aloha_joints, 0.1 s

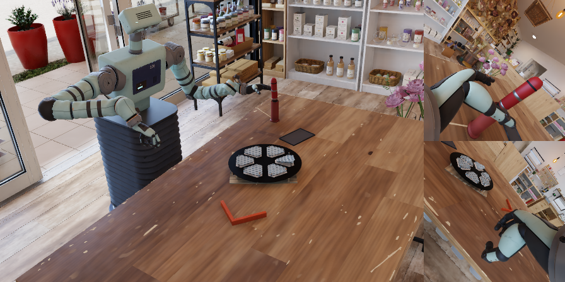R joints 22 91 -11 130 84 -69 62, 451 -319 151, 0 1 -100, 98 18 0, 18, tips 14 18 91, 14 60 92, 5 36 62. L joints 2 26 13 117 -7 -36 143, 532 421 148, 95 -30 0, -30 -95 6, 81, tips 13 10 103, 18 -87 105, 3 -89 105. Torso joints 186. Base. Camera 1654 -1322 1007, -58 66 -48, 78 63 -7
[0.042, 0.446, 0.226, 2.046, -0.121, -0.626, 2.497, 1.00, 0.013, 0.010, 0.103, 0.018, -0.087, 0.105, 0.003, -0.089, 0.105, 0.377, 1.593, -0.197, 2.268, 1.470, -1.197, 1.084, 0.22, 0.014, 0.018, 0.091, 0.014, 0.060, 0.092, 0.005, 0.036, 0.062, 0.186, 0.000, 0.000, 0.000]

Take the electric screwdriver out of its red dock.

[0.104, 0.447, 0.199, 2.000, -0.142, -0.646, 2.514, 1.00, 0.014, 0.009, 0.104, 0.018, -0.089, 0.105, 0.003, -0.090, 0.105, 0.379, 1.588, -0.201, 2.267, 1.467, -1.199, 1.084, 0.23, 0.013, 0.018, 0.091, 0.014, 0.060, 0.092, 0.005, 0.036, 0.063, 0.187, 0.000, 0.000, 0.000]
